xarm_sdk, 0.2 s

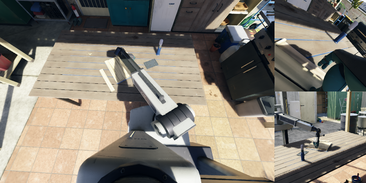R 712 276 36, 0 1 -100, 54 -84 0, 59, tips 15 10 122, 24 84 123, 7 84 123, -9 31 78, -18 32 71. Base. Camera 10 174 884, 36 1 -93, 3 -100 0
arm.set_servo_cartesian([711.9, 275.7, 35.6, -179.8, -0.2, 32.5])
arm.set_gripper_position(536)
arm.move_thumb(14.9, 10.4, 122.1)
arm.move_index(23.8, 84.1, 123.3)
arm.move_middle(6.5, 84.1, 122.8)
arm.move_ring(-8.5, 31.4, 78.0)
arm.move_little(-18.4, 32.3, 70.6)
base.move(0.0, 0.0, 0.0)

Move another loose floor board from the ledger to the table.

arm.set_servo_cartesian([713.6, 272.6, 35.5, -179.7, -0.2, 32.4])
arm.set_gripper_position(533)
arm.move_thumb(15.4, 10.6, 122.0)
arm.move_index(23.7, 84.3, 123.3)
arm.move_middle(6.5, 84.6, 122.8)
arm.move_ring(-8.5, 31.3, 77.9)
arm.move_little(-18.3, 32.4, 70.7)
base.move(0.0, 0.1, 0.0)
